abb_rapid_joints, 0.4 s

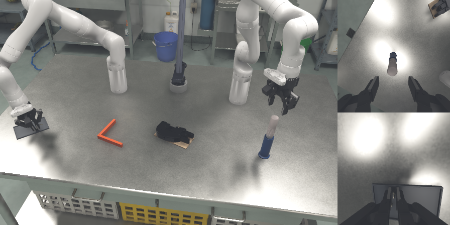R joints -38 49 1 86 -4 54 78, 457 -621 31, -9 13 -99, 60 -78 -16, 8. L joints 31 22 65 98 -21 73 91, 445 432 273, 0 0 -100, -80 -60 0, 62. Camera 1390 157 978, -76 -12 -64, -15 99 0
T_ROB_R: MoveAbsJ [-37.6,49.4,0.7,86.0,-4.1,53.9,78.3], vmax, fine, tool0;
T_ROB_R: g_MoveTo 8.4;
T_ROB_L: MoveAbsJ [31.5,21.9,64.8,98.0,-20.6,73.2,90.6], vmax, fine, tool0;
T_ROB_L: g_MoveTo 62.4;

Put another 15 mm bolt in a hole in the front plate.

T_ROB_R: MoveAbsJ [-37.6,48.8,0.7,85.9,-4.0,54.7,78.2], vmax, fine, tool0;
T_ROB_R: g_MoveTo 0.4;
